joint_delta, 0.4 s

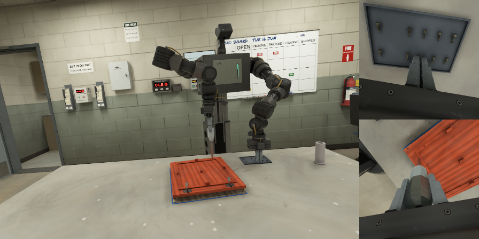R joints 97 38 -118 126 -67 -8 112, 410 -260 221, 0 0 -100, 89 -46 0, 34. L joints 62 -7 -103 57 -67 -18 134, 473 -14 15, 0 0 -100, 34 94 0, 2. Torso joints 846. Base. Camera 1255 -586 428, -97 18 -16, 20 98 -9

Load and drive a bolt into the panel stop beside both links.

R496501499496502497496490 L499500499499501500499502 B500500500
